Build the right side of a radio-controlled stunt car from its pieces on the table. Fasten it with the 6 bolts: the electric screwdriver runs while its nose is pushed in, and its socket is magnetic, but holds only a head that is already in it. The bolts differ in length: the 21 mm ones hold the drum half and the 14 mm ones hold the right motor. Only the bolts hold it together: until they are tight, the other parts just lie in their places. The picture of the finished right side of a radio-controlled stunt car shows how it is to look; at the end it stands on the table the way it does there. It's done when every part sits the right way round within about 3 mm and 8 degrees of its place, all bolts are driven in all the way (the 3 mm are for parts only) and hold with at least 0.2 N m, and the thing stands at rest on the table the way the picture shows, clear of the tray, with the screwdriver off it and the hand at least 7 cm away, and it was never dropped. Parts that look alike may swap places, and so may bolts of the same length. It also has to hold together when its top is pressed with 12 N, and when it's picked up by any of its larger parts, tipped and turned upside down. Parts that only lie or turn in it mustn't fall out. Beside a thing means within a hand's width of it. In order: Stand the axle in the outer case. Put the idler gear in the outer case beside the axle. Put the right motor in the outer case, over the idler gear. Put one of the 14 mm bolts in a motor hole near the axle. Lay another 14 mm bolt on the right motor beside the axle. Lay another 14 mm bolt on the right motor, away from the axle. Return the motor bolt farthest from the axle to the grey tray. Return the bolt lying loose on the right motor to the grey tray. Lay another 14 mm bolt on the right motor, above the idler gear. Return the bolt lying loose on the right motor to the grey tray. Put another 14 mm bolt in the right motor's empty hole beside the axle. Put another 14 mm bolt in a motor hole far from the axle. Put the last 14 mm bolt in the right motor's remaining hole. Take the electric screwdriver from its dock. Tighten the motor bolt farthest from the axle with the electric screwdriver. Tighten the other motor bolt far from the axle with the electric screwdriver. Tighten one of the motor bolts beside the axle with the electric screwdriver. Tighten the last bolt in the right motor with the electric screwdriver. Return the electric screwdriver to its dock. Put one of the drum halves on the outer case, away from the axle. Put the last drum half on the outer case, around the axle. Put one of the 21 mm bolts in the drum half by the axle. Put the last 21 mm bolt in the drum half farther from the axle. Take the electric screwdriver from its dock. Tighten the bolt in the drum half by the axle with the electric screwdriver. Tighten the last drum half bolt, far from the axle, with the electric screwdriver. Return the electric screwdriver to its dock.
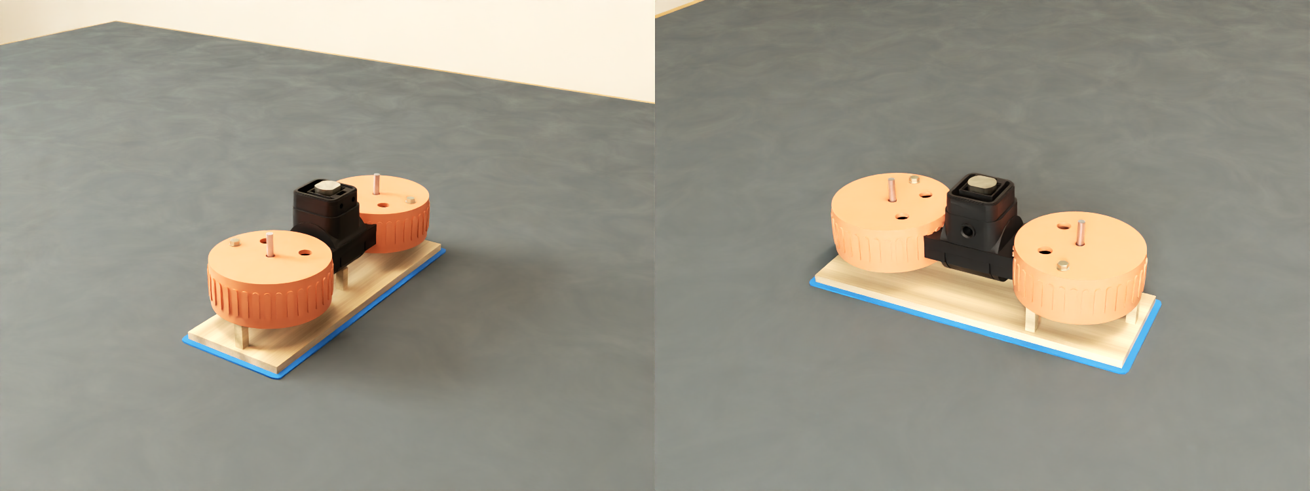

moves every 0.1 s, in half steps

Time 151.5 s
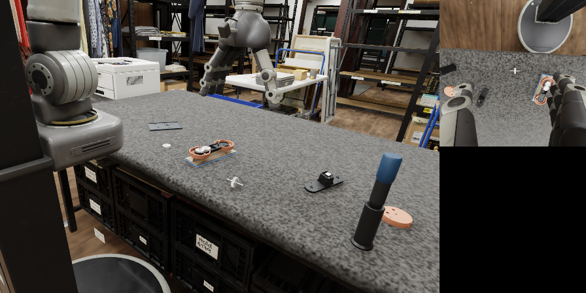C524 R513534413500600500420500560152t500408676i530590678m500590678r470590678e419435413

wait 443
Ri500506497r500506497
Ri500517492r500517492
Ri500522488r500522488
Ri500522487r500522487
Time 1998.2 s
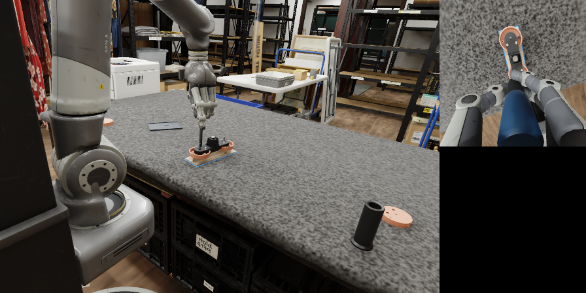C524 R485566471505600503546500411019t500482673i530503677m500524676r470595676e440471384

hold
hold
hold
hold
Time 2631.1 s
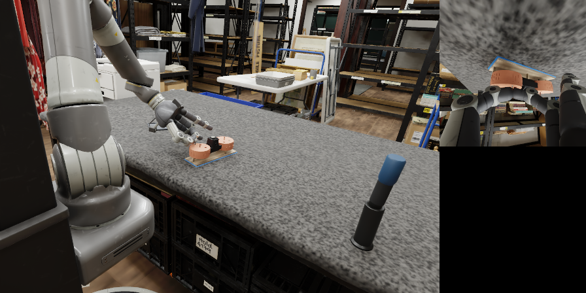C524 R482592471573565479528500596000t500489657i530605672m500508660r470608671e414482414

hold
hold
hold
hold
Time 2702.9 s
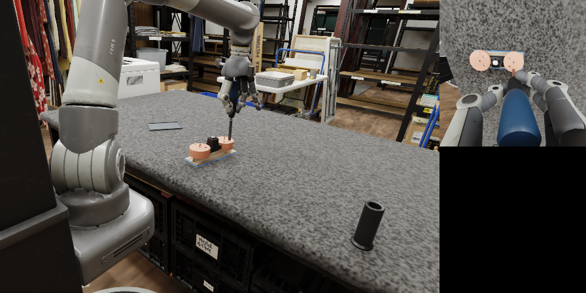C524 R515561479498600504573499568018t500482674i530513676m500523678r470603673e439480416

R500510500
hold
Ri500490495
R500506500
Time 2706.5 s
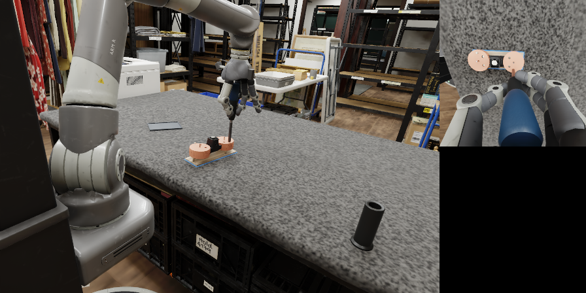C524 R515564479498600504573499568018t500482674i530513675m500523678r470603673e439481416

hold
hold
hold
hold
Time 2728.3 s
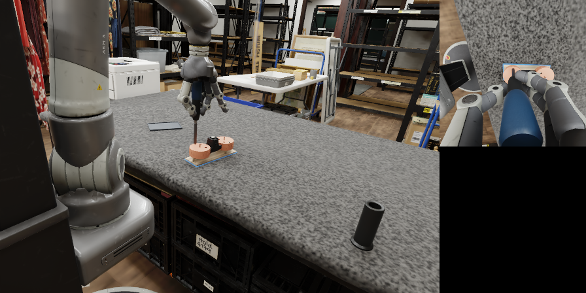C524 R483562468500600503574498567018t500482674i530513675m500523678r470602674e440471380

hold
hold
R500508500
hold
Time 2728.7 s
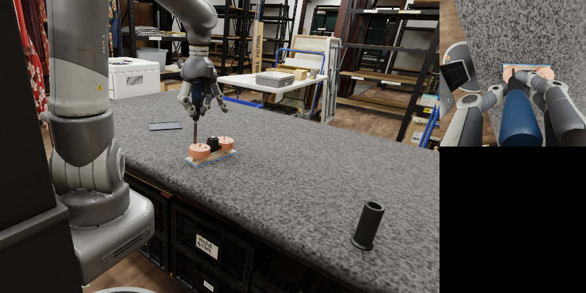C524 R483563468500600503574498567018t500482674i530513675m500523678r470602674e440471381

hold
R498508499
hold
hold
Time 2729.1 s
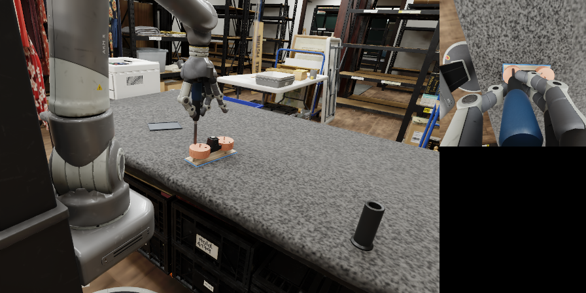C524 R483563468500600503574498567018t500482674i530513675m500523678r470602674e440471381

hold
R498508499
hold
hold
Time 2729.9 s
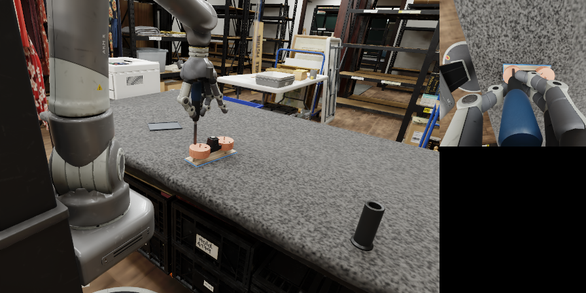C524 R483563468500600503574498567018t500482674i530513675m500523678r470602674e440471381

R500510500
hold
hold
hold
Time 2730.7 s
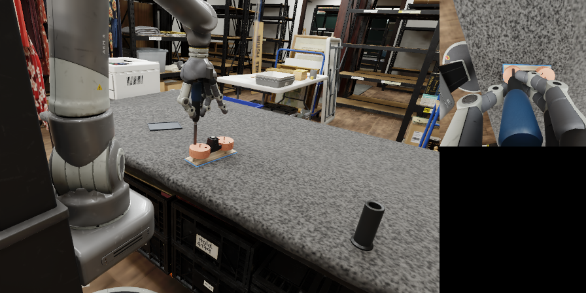C524 R483564468500600503574498567018t500482674i530513675m500523678r470602674e440471381

R498508499
hold
R500508500i500492497
hold
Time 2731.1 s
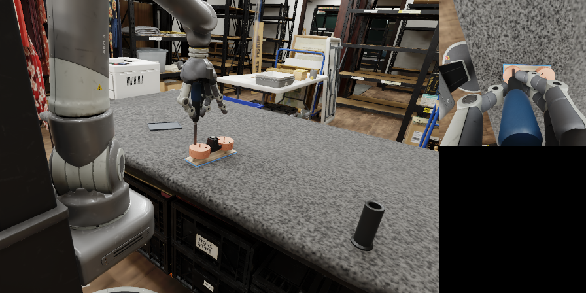C524 R483564468500600503574498567018t500482674i530513675m500523678r470602674e440471381

Rt500522490
hold
Ri500491497
hold
hold
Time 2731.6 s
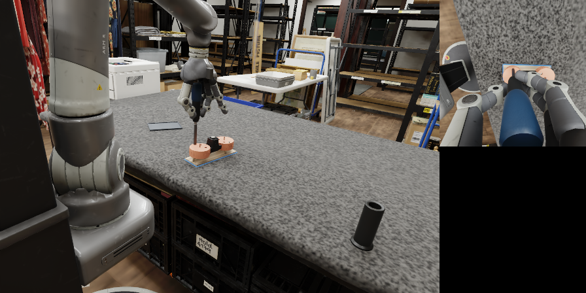C524 R483564468500600503574498567017t500482674i530513676m500523678r470602674e440471381

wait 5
R501504498499500502500
R503502495503500504500
R509502487509500509500
R516504479515500515500
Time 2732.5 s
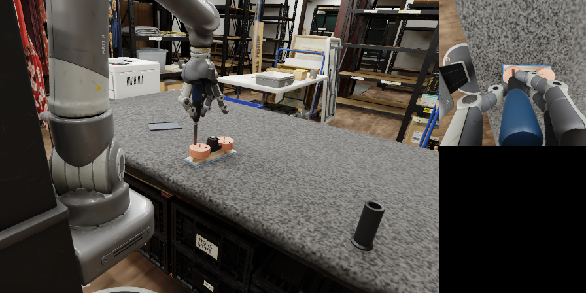C524 R484563467497600507574498567017t500482674i530513676m500523678r470602674e441471379

R524508472521500520500
R526512469526500523500
R529514468527500526500
R527512471524500522500e510500490
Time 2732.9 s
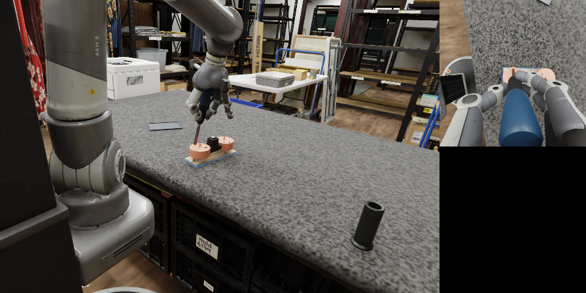C524 R489565462480595525574498567017t500482674i530513676m500523678r470602674e442471373

R518502480516502516500
R509492487509502509500
R506486494i500491496
R502488496502500501500
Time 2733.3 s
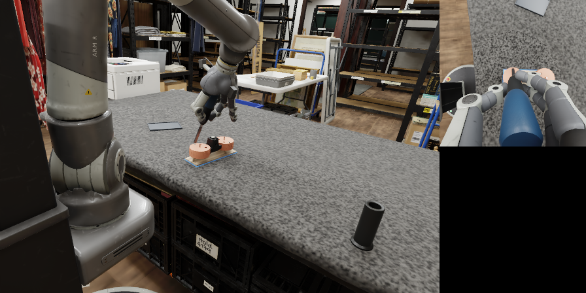C524 R492564459473590533575498567018t500482674i530513676m500523678r470602674e443471371

hold
Rm500473489
hold
R500498500
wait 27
R500498500
hold
hold
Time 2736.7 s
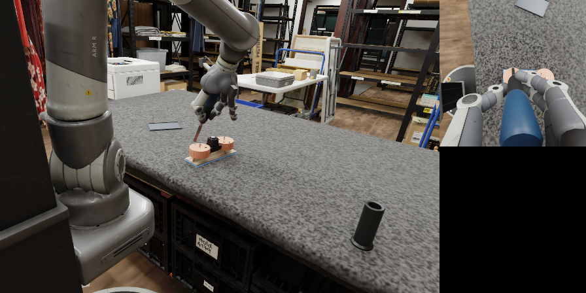C524 R492564459473590533574498567018t500482674i530513676m500523678r470602674e443471371

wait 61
R501496498
R500494500
R501488498
R501484498
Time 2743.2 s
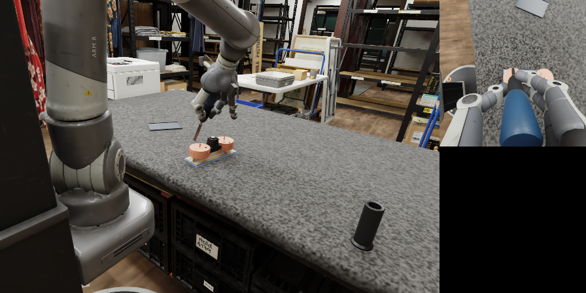C524 R492562459472590533575498567018t500482674i530513676m500523678r470602674e443471370

R509480491498500499500
R518476485498502499500
R528470474498504499500
R539468462496504495500
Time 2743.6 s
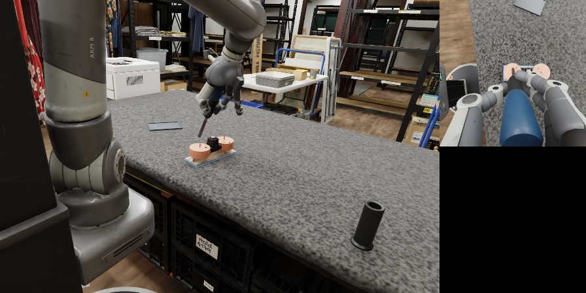C524 R497557454474591532576498565018t500482674i530513676m500523678r470602674e443471368

R551466453496504495500r500506496
R561466442493506496500
R570468436493506496500e505500503
R571470434492506493500
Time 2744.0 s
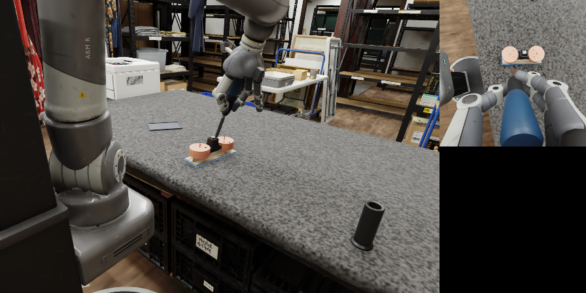C524 R511550441479593529578498562018t500482674i530513676m500523678r470603674e444471367

R571474434491506495500
R571478434491508495500
R572482435491508495500
R572484432492508493500
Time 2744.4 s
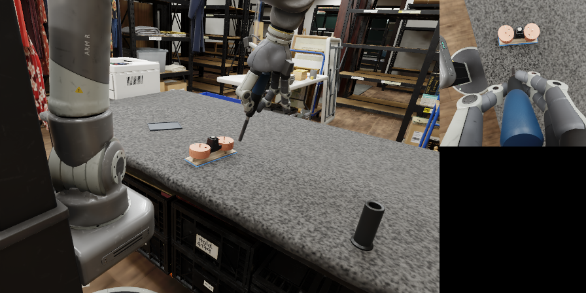C524 R527545426484596525582498557018t500482674i530513676m500523678r470603674e444471375

R570486431492506493500
R569486428491506495500
R571488429491508495500
R572490432491508495500
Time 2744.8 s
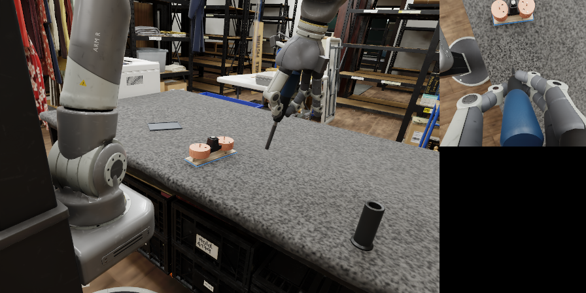C524 R542542411489597520585499553017t500482674i530513676m500523678r470603674e449473391

R572490430491508495500
R572490430491508495500
R571490429491508495500e566528534
R571488429492508493500
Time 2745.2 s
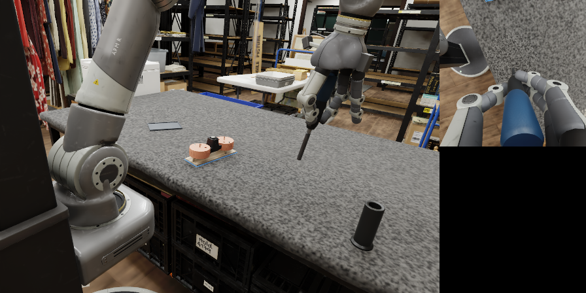C524 R558541395493599515588499548017t500482674i530513676m500523678r470603674e464479401

R571490434492508493500
R569492433491506495500
R571498434491506495500
R570504436492508493500e571538496
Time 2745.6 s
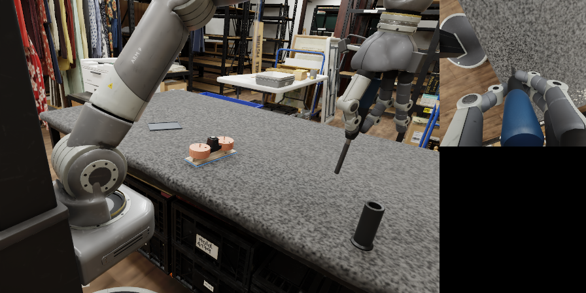C524 R574540380496600509590499543017t500482674i530513676m500523678r470603674e480486401

R562508441492508493500i500490496
R553510449493506496500
R540510460495504497500
R530510471496504495500
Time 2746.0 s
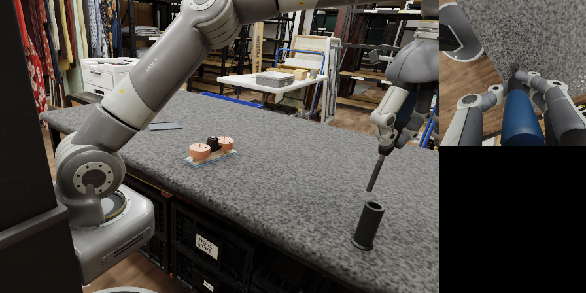C524 R585543369498600504592500540017t500482674i530513676m500523678r470603674e493494398

R518508485
R508506493
R504502497
hold
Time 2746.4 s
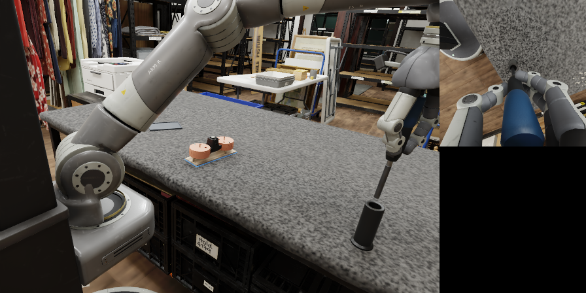C524 R587544368500600504592499539017t500482674i530513676m500523678r470603674e496495397

hold
R498498499
hold
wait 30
R500502500
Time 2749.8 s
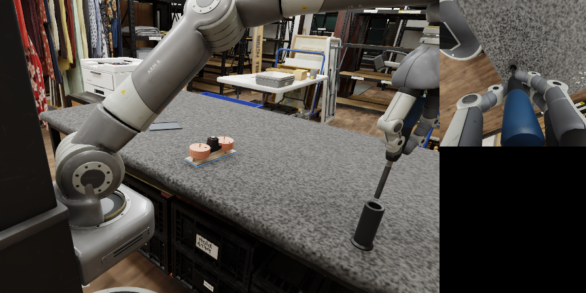C524 R587544368500600504592499539017t500482674i530513676m500523678r470603674e495495397

R500510500
R500522500501500498500
R499534497
R498548499499500497500
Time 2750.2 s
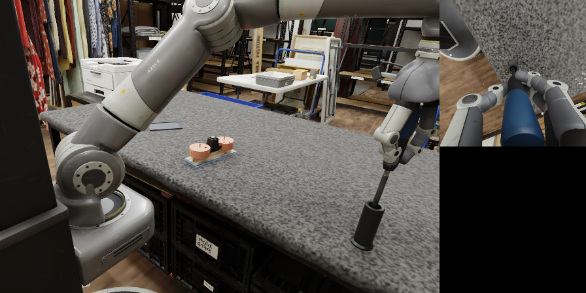C524 R587551367501600504592498539017t500482674i530513676m500523678r470603674e495495399

R500558500e495504525
R497562501501500498500
R498560499
R496552498
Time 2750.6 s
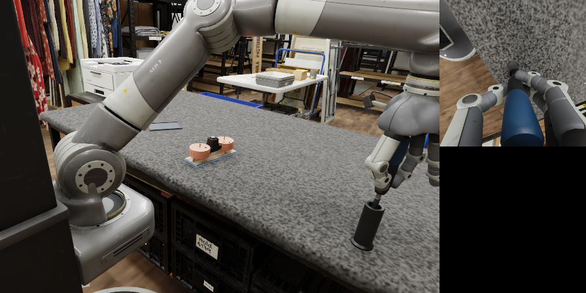C524 R587565367502600504592497539017t500482674i530513676m500523678r470603674e494496403

R497544501
R500532500e504510514
R501524498
R500518500
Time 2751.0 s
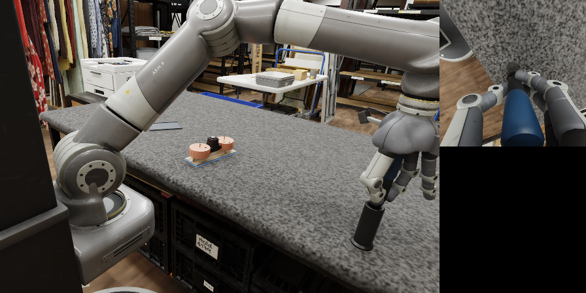C524 R587572367502600504592497539017t500482674i530513676m500523678r470603674e495498405

R499510502
R499506502
R500504500
hold
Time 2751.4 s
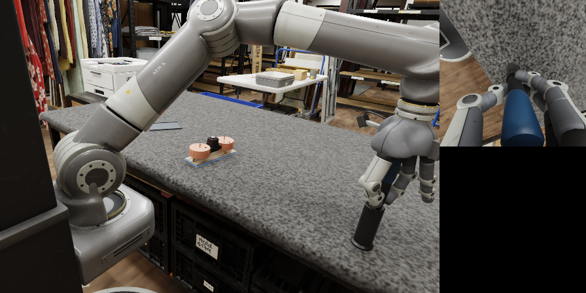C524 R587574367502600504592497539017t500482674i530513676m500523678r470603674e496498406

hold
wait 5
R498500499t500512495i500494498m500485495r500503498
Rt500501500i500499500m500498500r500501500
R500498500t500499500i500501500m500501500
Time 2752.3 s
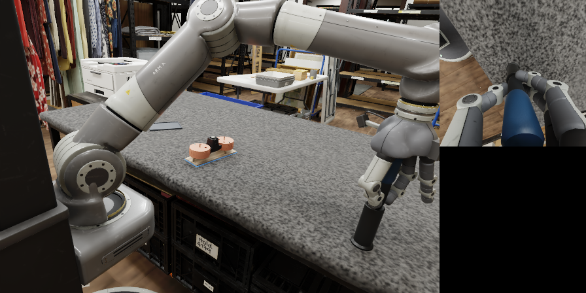C524 R587574367502600504592497539020t500481675i530514676m500525678r470602674e496498406

R498494499t500497500i500502500m500502500
R498484499t500500499i500500499m500499499
R498468499t500500499i500500499m500500499r500498501
R500450500t500491500i500510500m500506499r500508495
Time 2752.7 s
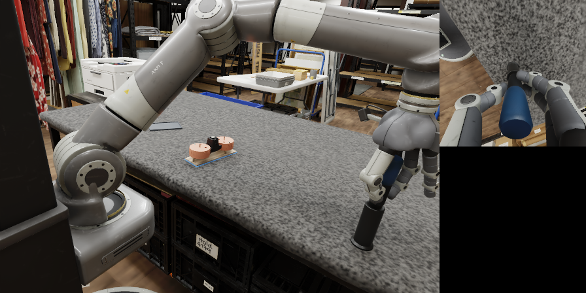C524 R587569367502600504592497539024t500479675i530516676m500527678r470602674e495497405

R501432498t500479500i500524501m500517499r500514491
R499420497t500488501i500514502m500507500r500512492
R499416497t500487501i500513501m500510500r500507495e500492479
R499420497r500505496
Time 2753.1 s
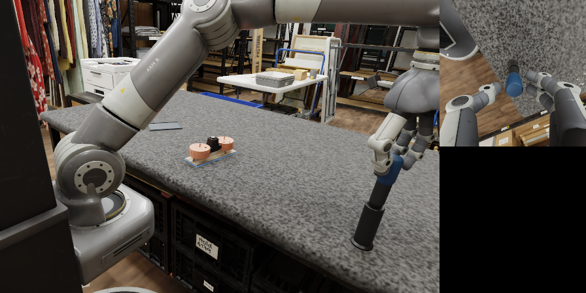C524 R587551367502600504592496539053t500463676i530535678m500539678r470615665e494494401

R499432497t500491500i500508500m500507500r500505496
R499446497t500494500m500502500r500505496
R498464499r500505496
R499480502r500505495
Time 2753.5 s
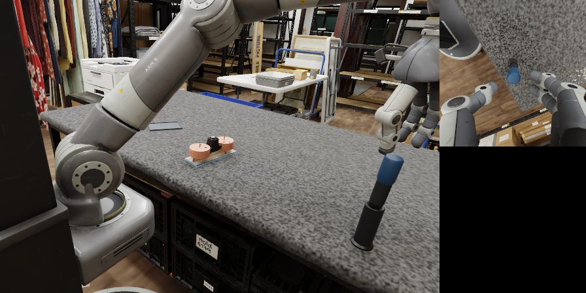C524 R587541366502600504592496539063t500456676i530541678m500543678r470620661e494493396

Rr500505495
hold
Rr500503497
hold
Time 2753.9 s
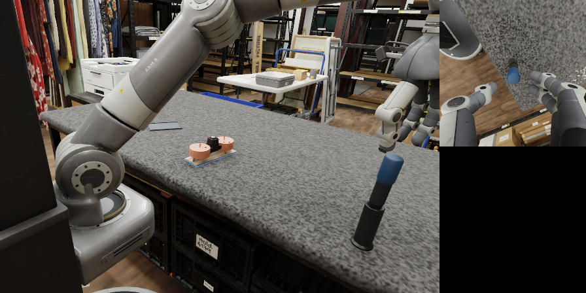C524 R587540366502600504592497539063t500456676i530541678m500543678r470619662e494493396

Rr500503497
Rr500506494
hold
hold
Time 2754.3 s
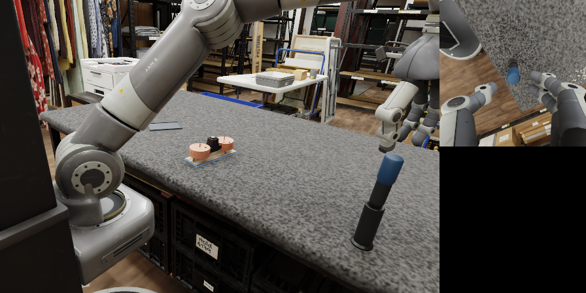C524 R587540366502600504592497539063t500456676i530541678m500543678r470619662e494493396

done
